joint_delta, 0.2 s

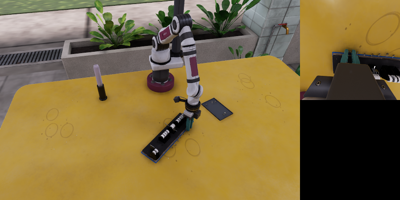R joints -10 44 107 -9 33 -40, 385 64 12, 0 0 -100, 65 -76 0, 11. Camera 1053 -237 860, -73 11 -68, 18 98 -2

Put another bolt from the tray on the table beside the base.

R501482505496516495510
